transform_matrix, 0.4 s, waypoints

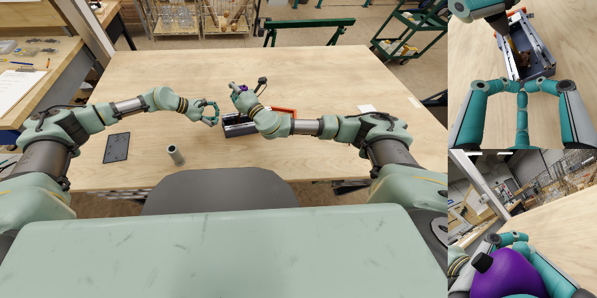R 602 -54 185, 86 50 2, 25 -39 -89, 12, tips 0 3 136, -13 -8 57, 19 -13 85. L 537 3 69, 10 -81 -58, -98 -17 7, 8, tips 0 12 133, 10 -6 133, -10 -6 132. Base. Camera 92 -3 579, 49 -2 -87, -5 -100 0
right matrix: 0.435 0.251 0.864 0.602 -0.771 -0.391 0.502 -0.054 0.464 -0.885 0.023 0.185; gripper: 0.012; thumb: 0.000 0.003 0.136; index: -0.013 -0.008 0.057; middle: 0.019 -0.013 0.085
left matrix: 0.158 -0.982 0.100 0.537 -0.567 -0.174 -0.805 0.003 0.808 0.071 -0.585 0.069; gripper: 0.008; thumb: 0.000 0.012 0.133; index: 0.010 -0.006 0.133; middle: -0.010 -0.006 0.132
base: 0.000 0.000 0.000

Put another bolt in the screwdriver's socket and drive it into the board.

right matrix: 0.451 0.222 0.865 0.606 -0.768 -0.398 0.502 -0.053 0.456 -0.890 -0.009 0.184; gripper: 0.000; thumb: 0.000 0.006 0.134; index: 0.015 0.013 0.021; middle: -0.021 0.000 0.022
left matrix: 0.158 -0.982 0.100 0.537 -0.568 -0.174 -0.805 0.004 0.808 0.071 -0.585 0.069; gripper: 0.007; thumb: 0.000 0.011 0.133; index: 0.010 -0.005 0.133
